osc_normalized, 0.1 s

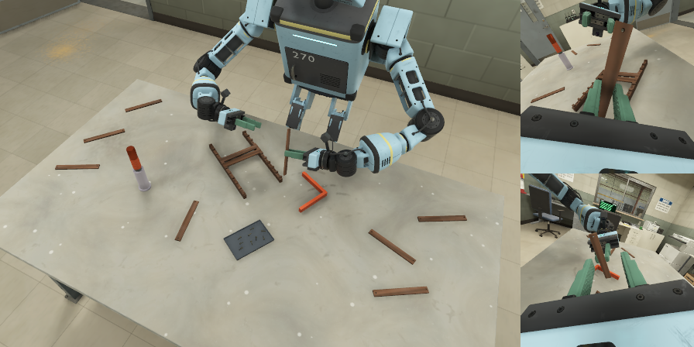R 488 -86 216, 4 100 0, 87 -4 50, 44. L 498 59 150, 0 -98 -21, -86 11 -50, 20. Base. Camera 1371 359 1118, -58 -28 -76, -43 90 0

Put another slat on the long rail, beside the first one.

[-0.018, 0.045, 0.010, 0.001, 0.003, 0.016, 0.20, 0.022, -0.085, 0.027, -0.081, 0.013, 0.008, 1.00, 0.000, 0.000, 0.000]
